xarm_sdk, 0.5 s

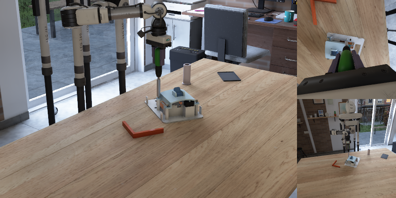R 602 -140 235, 0 1 -100, -98 17 0, 34. Base. Camera 1661 -1575 779, -57 73 -37, 79 61 0
arm.set_servo_cartesian([602.2, -140.2, 234.9, -180.0, 0.6, -100.0])
arm.set_gripper_position(265)
base.move(0.0, 0.0, 0.0)

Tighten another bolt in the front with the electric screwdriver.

arm.set_servo_cartesian([603.2, -140.6, 229.2, -179.8, 0.5, -99.9])
arm.set_gripper_position(189)
base.move(-0.1, 0.2, 0.0)
